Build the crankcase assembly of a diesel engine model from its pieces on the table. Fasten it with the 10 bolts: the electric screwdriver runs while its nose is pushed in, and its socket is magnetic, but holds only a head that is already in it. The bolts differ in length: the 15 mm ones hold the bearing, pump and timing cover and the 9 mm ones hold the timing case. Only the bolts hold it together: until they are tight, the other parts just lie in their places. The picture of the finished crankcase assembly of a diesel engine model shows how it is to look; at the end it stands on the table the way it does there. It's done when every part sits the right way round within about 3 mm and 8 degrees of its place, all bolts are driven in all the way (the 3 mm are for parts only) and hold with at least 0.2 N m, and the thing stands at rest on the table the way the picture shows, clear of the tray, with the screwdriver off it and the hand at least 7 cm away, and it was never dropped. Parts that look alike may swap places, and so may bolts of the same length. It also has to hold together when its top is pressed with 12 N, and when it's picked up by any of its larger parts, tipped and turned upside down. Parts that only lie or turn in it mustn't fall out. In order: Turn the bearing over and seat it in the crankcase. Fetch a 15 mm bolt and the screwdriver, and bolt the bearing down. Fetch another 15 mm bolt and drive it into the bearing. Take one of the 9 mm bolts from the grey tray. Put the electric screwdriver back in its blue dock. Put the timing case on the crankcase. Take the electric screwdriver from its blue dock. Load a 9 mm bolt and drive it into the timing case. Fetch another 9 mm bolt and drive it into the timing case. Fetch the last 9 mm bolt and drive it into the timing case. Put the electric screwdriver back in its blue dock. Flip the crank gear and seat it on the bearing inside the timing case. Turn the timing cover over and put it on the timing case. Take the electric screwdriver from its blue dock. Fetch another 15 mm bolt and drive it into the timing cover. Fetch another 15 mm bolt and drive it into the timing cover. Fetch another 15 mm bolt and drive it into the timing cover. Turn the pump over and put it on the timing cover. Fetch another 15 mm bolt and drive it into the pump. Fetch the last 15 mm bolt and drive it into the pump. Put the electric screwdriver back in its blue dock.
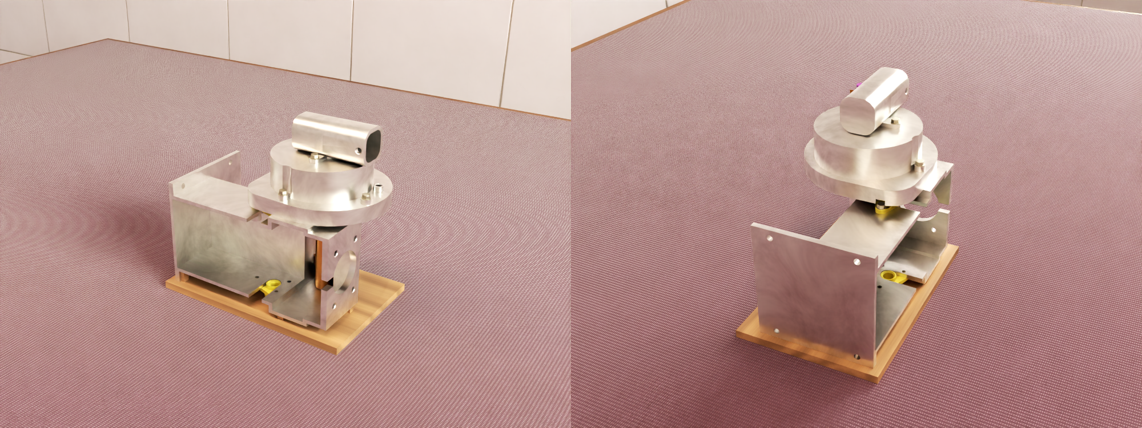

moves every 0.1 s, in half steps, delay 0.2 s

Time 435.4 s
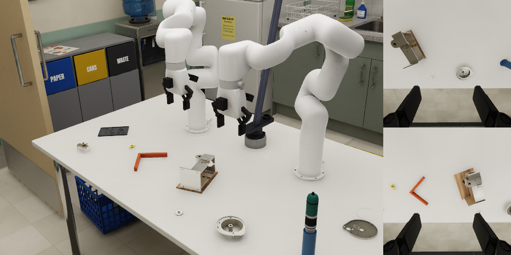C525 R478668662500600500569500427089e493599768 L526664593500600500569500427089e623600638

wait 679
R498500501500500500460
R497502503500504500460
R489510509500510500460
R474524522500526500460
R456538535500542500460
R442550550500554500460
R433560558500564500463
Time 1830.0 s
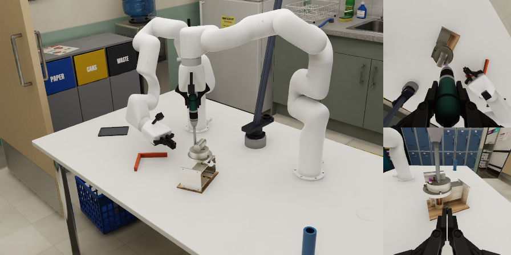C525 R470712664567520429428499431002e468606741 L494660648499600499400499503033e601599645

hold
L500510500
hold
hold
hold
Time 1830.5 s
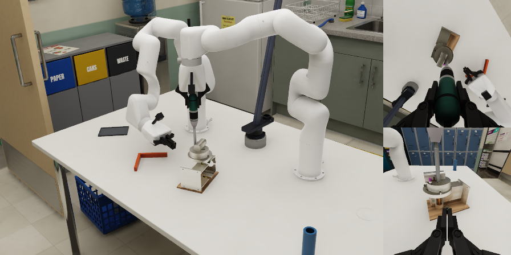C525 R470712664567520429428499431002e468606741 L494660648499600499400499502033e601599645

L500510500
hold
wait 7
L503506500
L503502500500498500500
L503498500500494500500
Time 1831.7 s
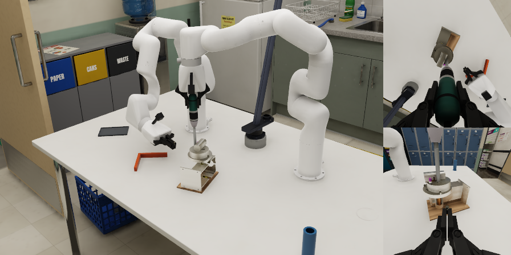C525 R470712664567520429428499431002e468606741 L494660648499600499400499503033e601599645

L500498500500492500500
L500498500500490500500
L500498500500492500500
hold
hold
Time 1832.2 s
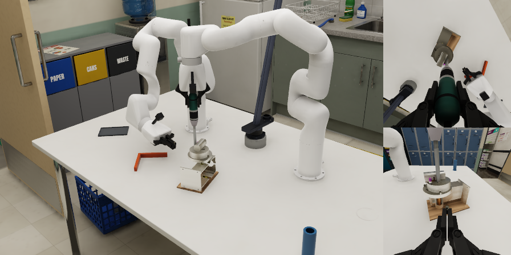C525 R470712664567520429428499431002e468606741 L494659648499600499400499496033e601599645

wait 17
L498498501
hold
L497498503
L497496503
hold
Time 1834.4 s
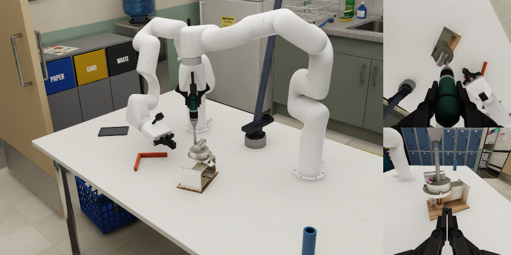C525 R470712664567520429428499431002e468606741 L494659648499600499400499496033e601599645

L498494501
L498492501
L498490501
hold
L500494500
hold
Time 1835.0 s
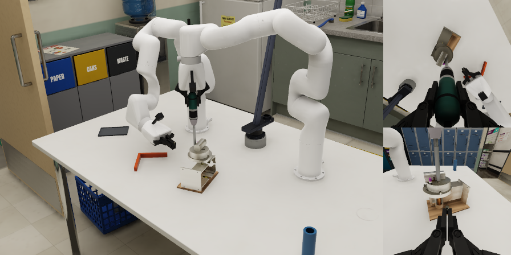C525 R470712664567520429428499431002e468606741 L493658649499600499400499496033e601599645

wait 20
L500494500
L500484500
L500468500
L499460498
L499466498
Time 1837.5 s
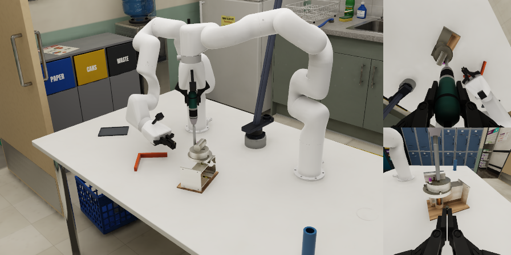C525 R470712664567520429428499431002e468606741 L493656648499600499400499496033e600599645

L500478500
hold
hold
hold
hold
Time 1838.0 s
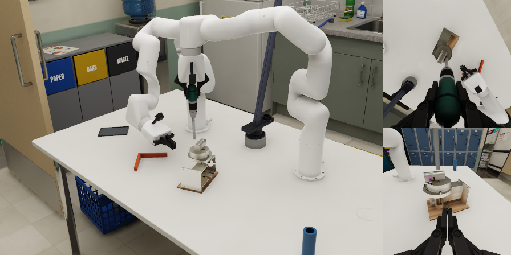C525 R470712664567520429428499431002e468606741 L493650648499600499400499496033e600599644

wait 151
L498498501
L493498504
L476500515
L458502525
L439504537
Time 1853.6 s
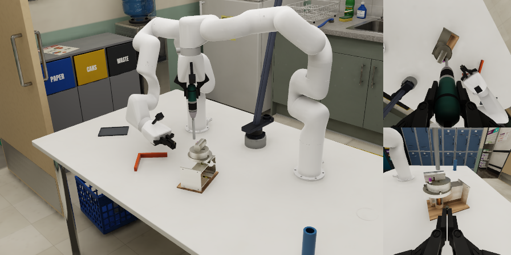C525 R470712664567520429428499431002e468606741 L491650649499600499400499496033e598599643

L427504541
L429508543
L442514540
L461512526
L479514515
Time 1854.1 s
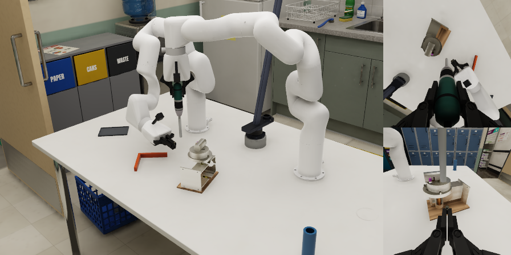C525 R470712664567520429428499431002e468606741 L475653659499600499400499496033e578605638

L491508505
hold
hold
hold
L500498500
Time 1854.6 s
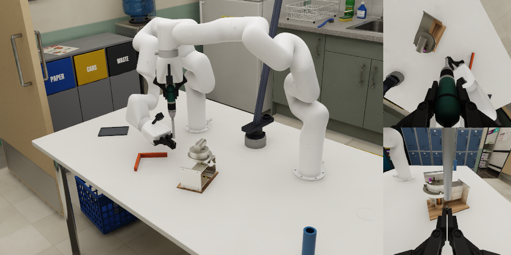C525 R470712664567520429428499431002e468606741 L472655662499600499400499496033e575606638

hold
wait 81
R500496500 L500498500500496500500
R500490500 L500498500500494500500
R500486500499500498500 L500498500500492500500
R500484500 L500498500500490500500
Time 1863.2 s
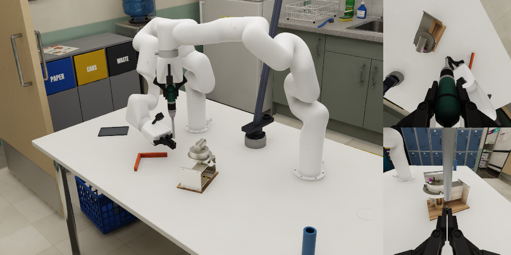C525 R470711664567520429428499431002e469606742 L472655662499600499400499494033e575606638

R500486500499500498500 L500498500500488500500
R500486500 L500498500500486500500
R498490501 L500498500500482500500
L500496500500476500500e498500494
R499496498 L500498500500460500500
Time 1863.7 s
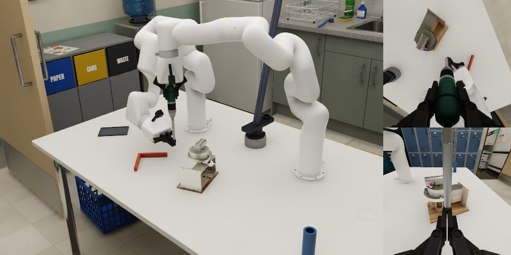C525 R470707664568519429428499431002e471605743 L472655662499600499402499481033e575606639

L500500500500448500500
R502498499 L500500500500448500500
R503500500 L501500502500460500500
L500498500500496500500
R501500502 L500498500500530500500
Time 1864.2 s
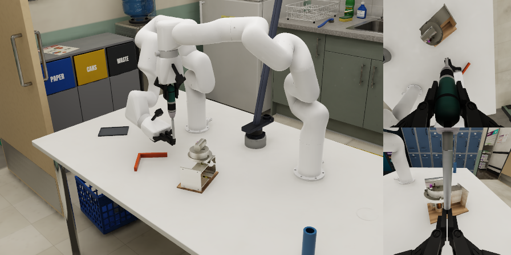C525 R470707664568519429428499431002e471605744 L472655662499600498416499445033e575607639

R498500501 L500498500500550500500
L500498500501546502500
R497500500
R499498498 L500498500500498500500
R500498497 L501498502497480500500
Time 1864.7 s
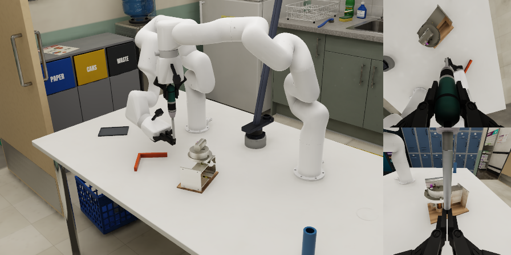C525 R470707664568519429427499431002e471605744 L472655662499600500404499472033e575606638

R502498499 L500498500499472498500
L502498499500474500500
L502498499500482500500
L500498500500492500500
hold
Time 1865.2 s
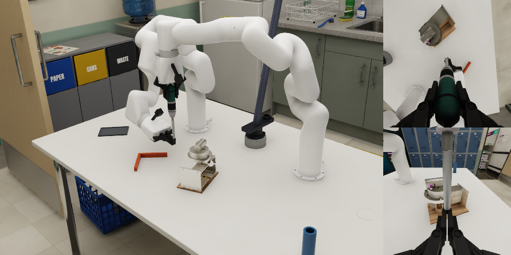C525 R470707664568519429428499431002e471604744 L472655662499600499411498455033e575606639

hold
hold
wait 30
R500500500500500500514
R500500500500500500503
R498500501
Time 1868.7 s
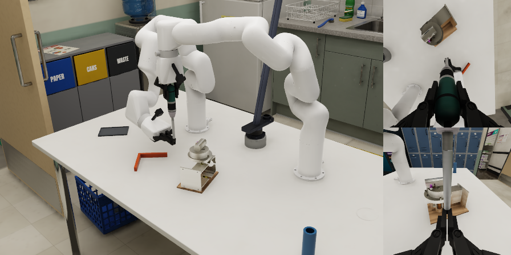C525 R470707664568519429428499431004e471604744 L472655662499600499411499454033e575607639

R497502503 L500494500
R492502507 L503488497
R485502516500498503500 L512476492
R474498525504498510540 L525466486
R466492532509496526540 L546460474
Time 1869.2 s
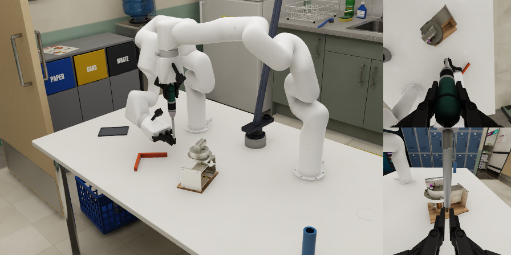C525 R468707665568519429428499431008e471605744 L473653661500600499411499454033e576606639

R468486533514492541540 L565464462
R468480533517488554540 L579472453
R469478535520484560536 L587484451
R469476535524482561500 L584496451
R469476535527478562500 L577504455
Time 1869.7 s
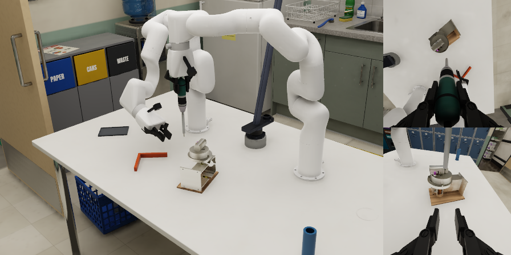C525 R460703674560551438437483424042e487599755 L490646651499600499411499454033e595600642

R468474533527476559500 L556514467
R469476532528474557500 L534522481
R468474533530470556500 L516524491
R468474533533468553500 L505520496
R466474534536468551500 L499512498
